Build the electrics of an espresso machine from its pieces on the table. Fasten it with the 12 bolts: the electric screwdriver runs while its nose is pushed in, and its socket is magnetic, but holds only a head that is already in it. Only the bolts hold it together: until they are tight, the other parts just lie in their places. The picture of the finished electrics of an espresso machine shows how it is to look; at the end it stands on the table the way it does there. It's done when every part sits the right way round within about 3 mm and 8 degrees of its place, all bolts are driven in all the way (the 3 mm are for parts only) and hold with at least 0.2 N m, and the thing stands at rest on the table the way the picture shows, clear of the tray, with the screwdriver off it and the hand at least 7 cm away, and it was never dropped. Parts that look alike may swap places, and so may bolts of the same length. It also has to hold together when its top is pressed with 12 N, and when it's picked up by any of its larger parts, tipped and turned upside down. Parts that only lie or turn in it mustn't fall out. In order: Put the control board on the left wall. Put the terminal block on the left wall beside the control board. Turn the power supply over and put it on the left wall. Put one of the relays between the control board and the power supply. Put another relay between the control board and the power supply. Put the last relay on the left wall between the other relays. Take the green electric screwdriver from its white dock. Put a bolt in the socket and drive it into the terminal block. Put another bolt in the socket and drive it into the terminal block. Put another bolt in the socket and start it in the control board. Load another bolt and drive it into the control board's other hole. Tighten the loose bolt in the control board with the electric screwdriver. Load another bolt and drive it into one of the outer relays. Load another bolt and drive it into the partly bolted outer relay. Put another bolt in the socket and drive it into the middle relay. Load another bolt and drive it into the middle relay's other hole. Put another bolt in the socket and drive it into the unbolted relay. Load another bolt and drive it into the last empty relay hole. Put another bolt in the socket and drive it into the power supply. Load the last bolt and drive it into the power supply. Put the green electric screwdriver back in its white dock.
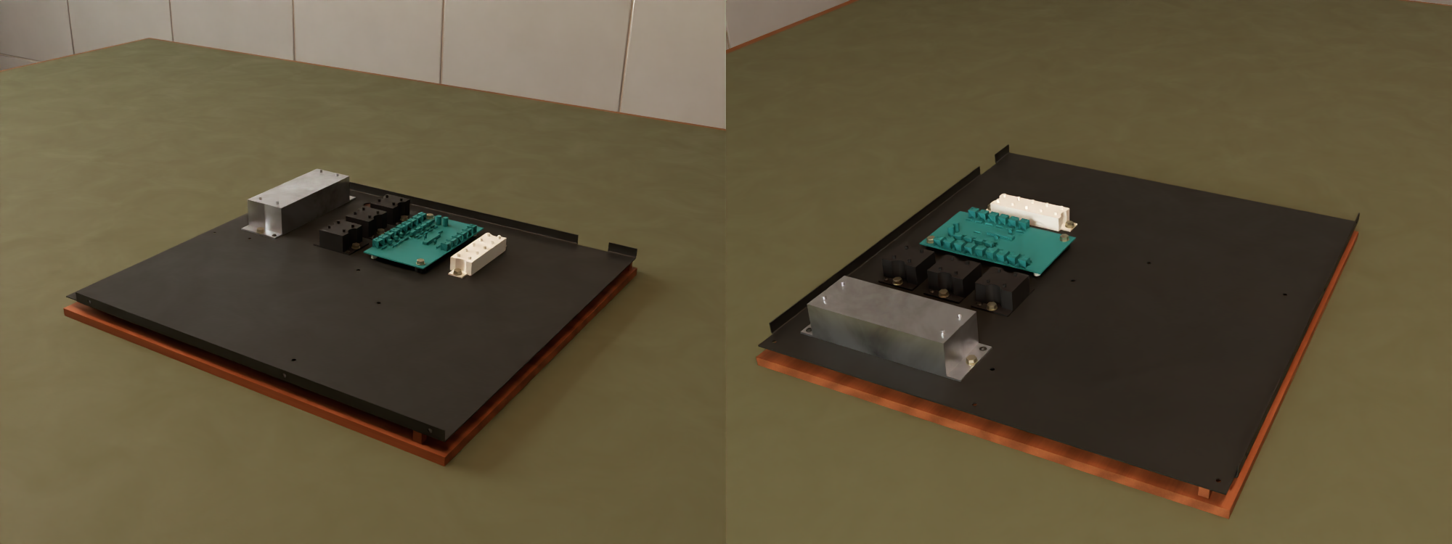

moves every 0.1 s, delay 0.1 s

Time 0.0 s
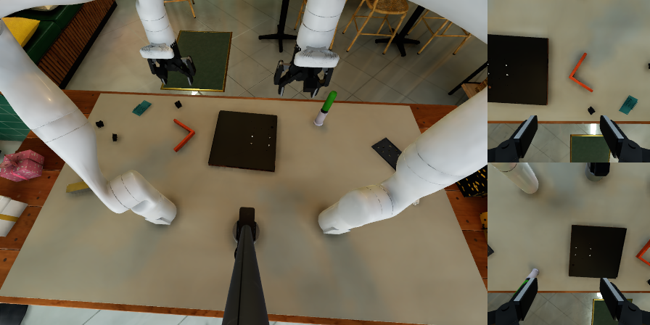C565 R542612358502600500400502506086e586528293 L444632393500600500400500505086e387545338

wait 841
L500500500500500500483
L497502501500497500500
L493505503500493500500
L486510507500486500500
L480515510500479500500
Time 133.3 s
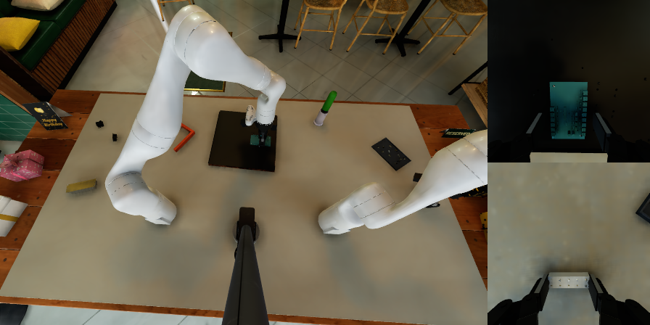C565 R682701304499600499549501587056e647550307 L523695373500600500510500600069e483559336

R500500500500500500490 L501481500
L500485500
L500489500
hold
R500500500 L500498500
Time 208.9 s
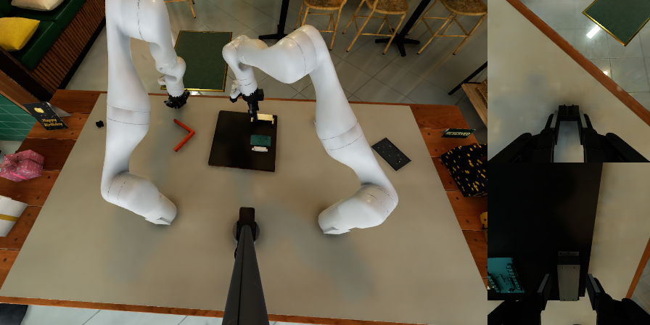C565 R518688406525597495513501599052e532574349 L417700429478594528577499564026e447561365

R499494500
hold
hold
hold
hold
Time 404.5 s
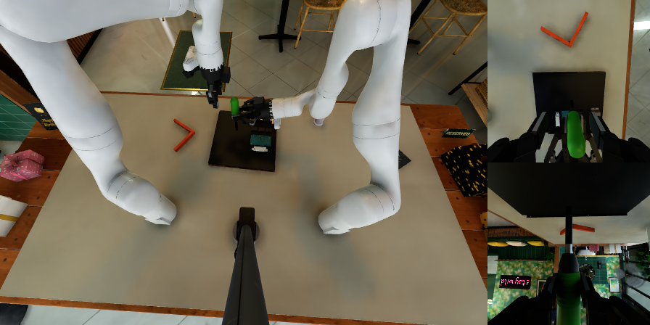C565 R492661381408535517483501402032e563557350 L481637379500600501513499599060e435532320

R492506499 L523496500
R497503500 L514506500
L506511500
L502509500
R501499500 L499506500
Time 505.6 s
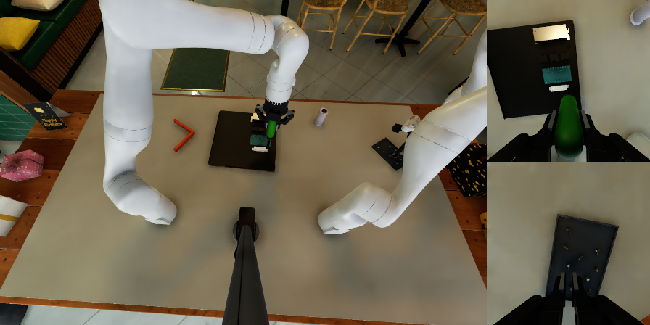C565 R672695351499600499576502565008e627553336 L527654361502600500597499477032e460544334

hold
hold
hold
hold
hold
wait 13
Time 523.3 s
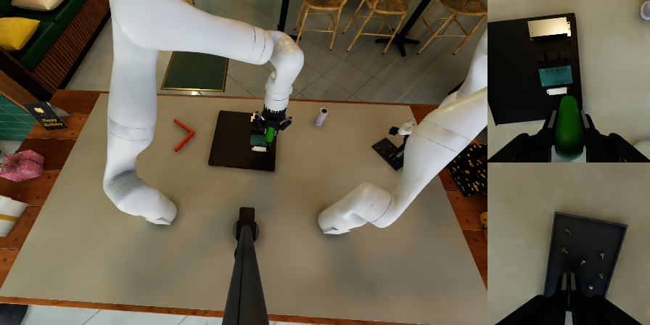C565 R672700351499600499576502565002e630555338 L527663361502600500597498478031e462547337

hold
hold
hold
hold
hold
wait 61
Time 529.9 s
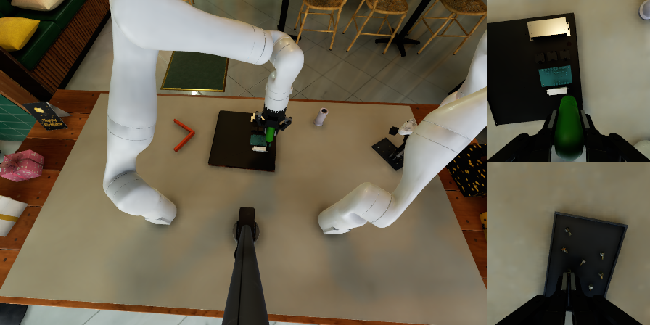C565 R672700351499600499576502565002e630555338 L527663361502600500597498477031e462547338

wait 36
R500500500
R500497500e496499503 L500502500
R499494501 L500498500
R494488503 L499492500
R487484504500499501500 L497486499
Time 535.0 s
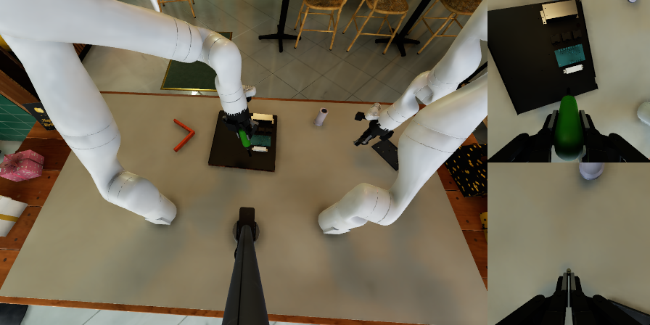C565 R626689363482598503564509576002e609543331 L499655351520598497591480464031e432532321

R448498508503495506500e486495497 L476499501499504494500
R448499508503495505500 L477499502499504495500
R449499508503495505500 L478499505499504495500
R449499507503495506500 L480499506500504495500
R449499508503495506500 L479500508500504494500
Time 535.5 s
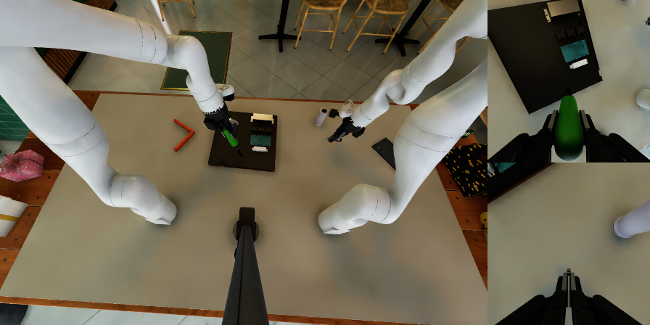C565 R598688368473596505556511582002e602541331 L486655352530595493585470456031e421530314

R448501508503495506500 L479500510500504494500
R449500508504495505500 L478500512499504494500
R448499507504495505500 L478499516500504494500
R447499507504495506500e491503507 L476498522500505493500e479505515
R447500507503495506500 L475498526500506492500
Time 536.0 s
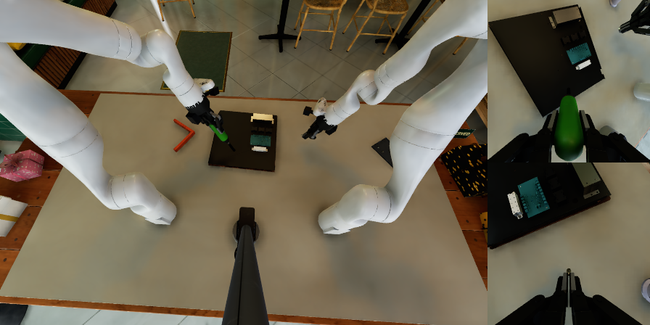C565 R569688372463593507546511588002e598542333 L475655359540591491577462450031e415530314

R448499507504496505500 L475499532500506491500
R448499506504496505500 L476500537501505490500
R448500505504495506500 L479502539501505491500
R449500506504495506500 L483504537501505492500
R449500505504496506500 L491507528500504494500
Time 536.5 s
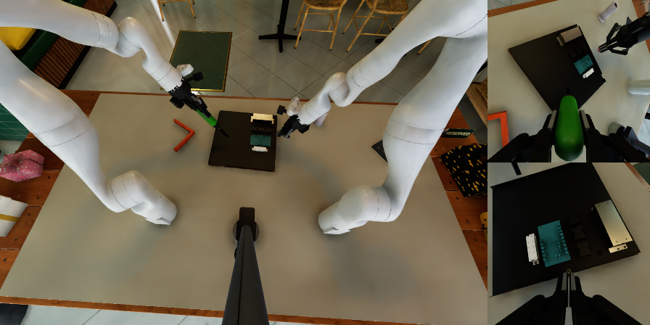C565 R540688375453588509537510593002e593545339 L463655378553584487564451441031e400537330

R448501504505496506500 L497509518501502496500
R449503504505496505500e505520525 L503508508
R452504505504496505500 L504506503
R456505504504496505500
R460505504504497504500
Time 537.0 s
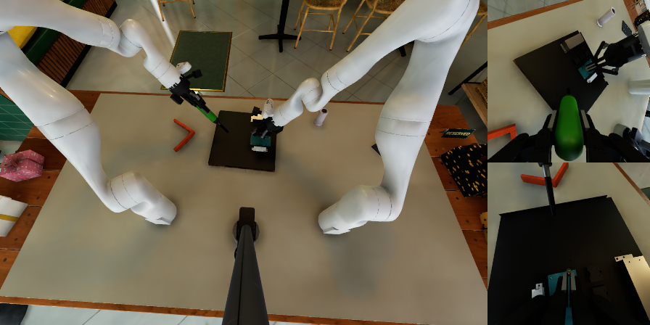C565 R513690377445583511528506596002e593554350 L462660385556581486560448439031e394544340

R461504504504498504500
R460504505504498504500
R466503504503498504500
R477503503502498503500
R488502501
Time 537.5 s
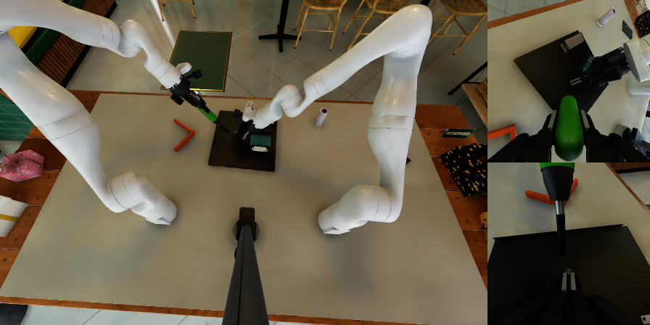C565 R493692379439578513523502597002e599574368 L462659385556581486560448439031e394544340

R496501501
hold
hold
hold
hold
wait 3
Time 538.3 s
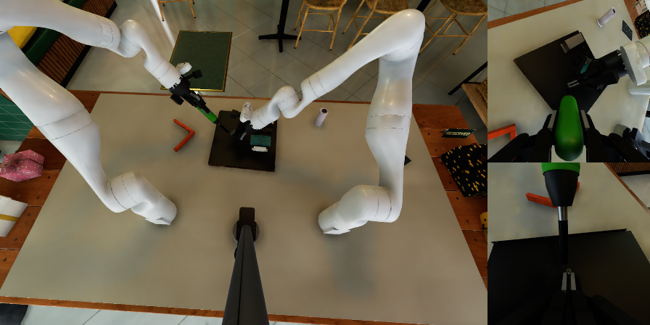C565 R491693379438578513523501597002e599578370 L462659385556581486560448439031e394544340

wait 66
R499500500
R499500499
R497499498
R496499497
R495498498
R496496499
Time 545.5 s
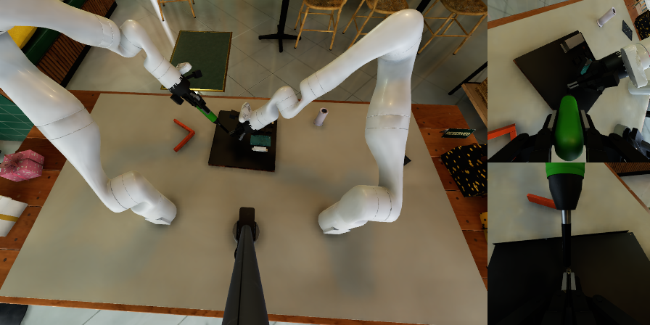C565 R490693378438578513523501597002e598578370 L462659385556581486560448439031e394544340

R497495500
R498497500
R499498500
R499498500
R500500500502502499500
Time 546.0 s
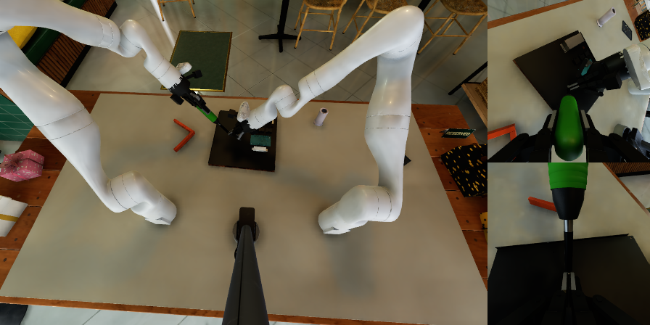C565 R489691378439578513523501597002e596576369 L462659385557581486560448439031e394544340

R499500499504505499500
R499500499505507499500
R499499501505508499500
R499500500505508499500
R499499499506508499500
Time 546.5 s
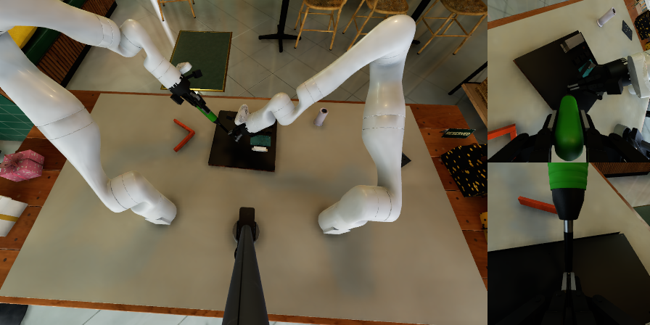C565 R488691378442578525533494594002e597583373 L462659385556581486560448439031e394544340

R499499499506507499500
R499499500505507499500
R500501499505507498500
R500501499505507498500
R500500499503505499500
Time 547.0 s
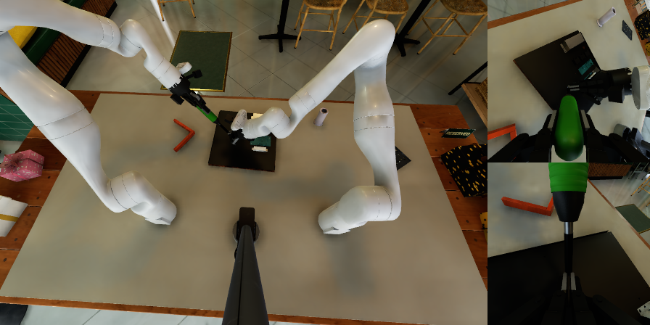C565 R488691377448575540545484588002e588587376 L462659385556581486560448439031e394544340

hold
hold
hold
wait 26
R500501500500500500514
R500501500500500500503
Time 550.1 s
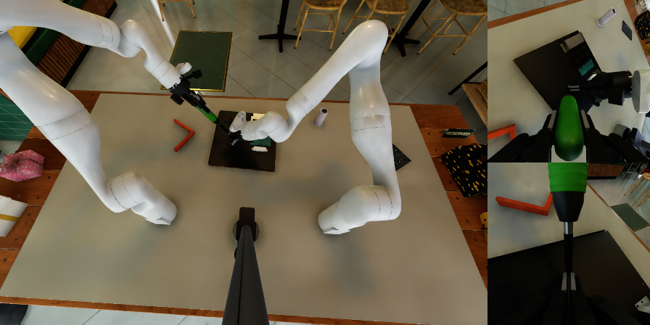C565 R488691377450575543548482586002e584587376 L462659385556581486560448439031e394544340

R500500500
R501498499
R503495499 L499498500
R505493497499498500500 L497495501
R506491496497496501500e521492496 L495492502
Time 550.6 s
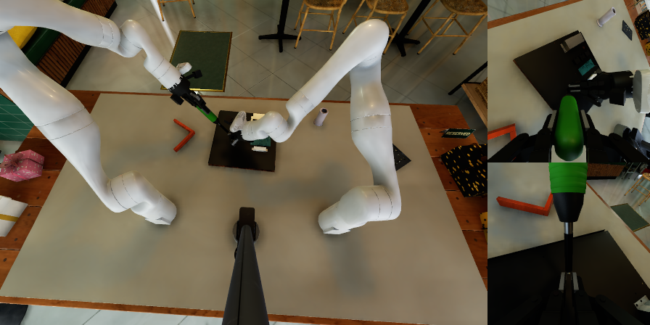C565 R489690377450575543548482586008e584586375 L462659385556581486560448439031e394543340

R507492497496494501500 L495491502
R507492498495492501500 L496493501499500499500
R506492499494491502500
R507493499494492502500
R507493500494492501500
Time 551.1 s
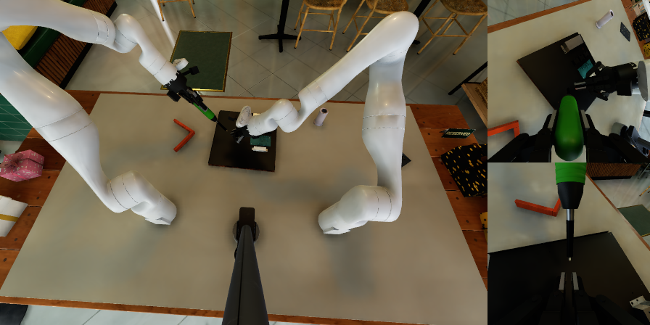C565 R492686375444577531537489592008e597580371 L460656386557581486560448439031e393543338

R505493499494493501500
R504494500495494502500e509482486
R504495499496494502500
R504496501497495501500
R502496500497496501500
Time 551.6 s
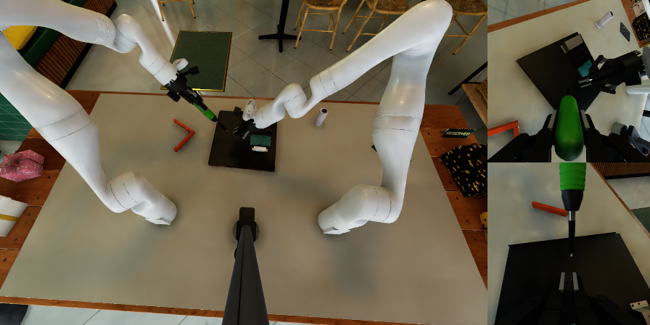C565 R495683375439577517526499597008e603569363 L460656386557581486560447439031e393543338

R501498500498497501500
R501499500
hold
hold
hold
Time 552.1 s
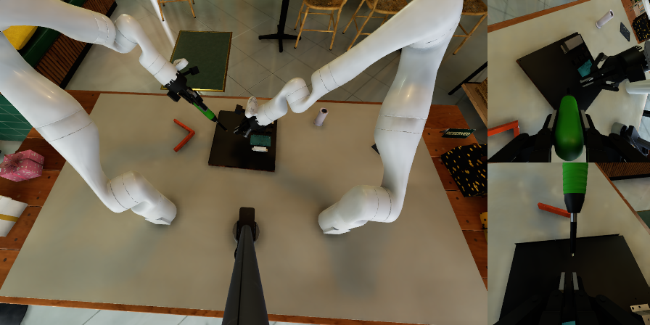C565 R496682375437577513521502598008e599562358 L460656386557581486560447439031e393543338

R500500500
hold
hold
hold
hold
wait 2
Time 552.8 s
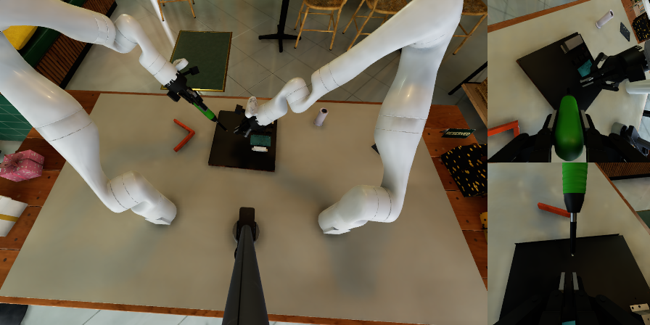C565 R496682375438577513522502598008e598561358 L460656386557581486560448439031e393543338

hold
hold
hold
hold
hold
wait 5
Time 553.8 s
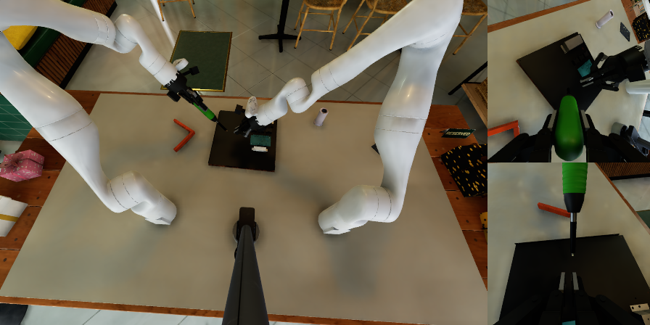C565 R496682375438577513522502598008e598562358 L460656386557581486560448439031e393543338

hold
hold
hold
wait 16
L500499500500500500500
R504500500 L504498498501500502500
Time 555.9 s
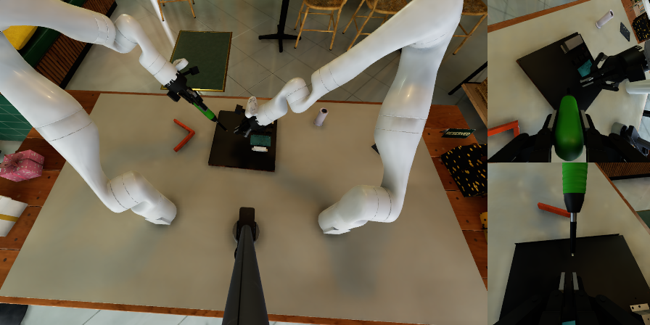C565 R496682375438577513522502598008e598562358 L460656386557581486560448439031e393543338

R508500500 L511498496501500504500
R518500501500500498500 L521498491502500507500
R527501499499499497500 L529497487502500509500
R536502499499499496500 L535496484503500511500
R543505497499499495500 L536497485503500512500
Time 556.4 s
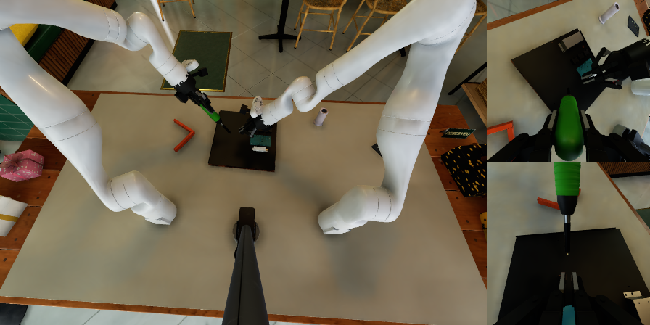C565 R503682375439579512521501598008e595554351 L468655382549586488564455438031e403539335

R547504497500499494500 L535497485503500512500
R550504496500499493500 L532496486503500511500
R550503497499499494500 L530496487503500510500
R551504497499499494500 L529497488503500509500
R552505498499498493500 L529496488503500509500
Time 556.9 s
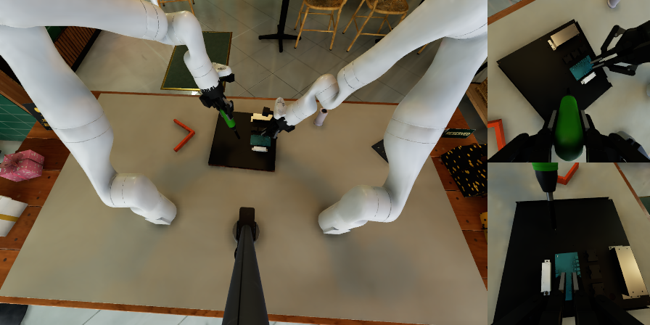C565 R528683373447584510520500598008e596545339 L486654374529595492573473437031e421535330

R551506497499498493500 L530496488503500510500
R551506498499499494500 L533497488503500511500
R551506497499499494500 L535498487503500511500
R551504497499499493500e501496492 L532500488502501509500
R551503497499498493500 L526502490502501508500
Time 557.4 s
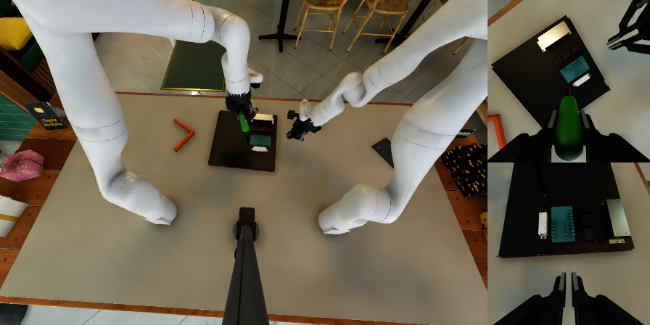C565 R556686371457590508517499598008e601542332 L503652367510599498576491436031e438536331

R551503498499498493500 L515504494501500505500
R552505497498499493500 L508503496501500502500
R552506496498499493500 L502501500
R552506497499499494500
R552505497499499494500
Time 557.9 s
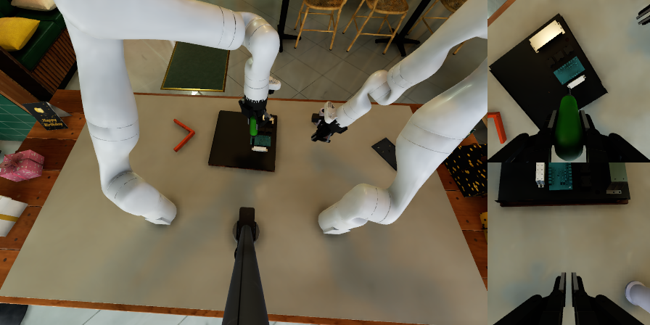C565 R584688368467594506515499599008e604541329 L511654364502600500576499435031e448539333

R551503495499498494500e506502501
R552503496499498493500 L500499500
R552503495498499493500
R552504495498499493500
R552504495499499494500
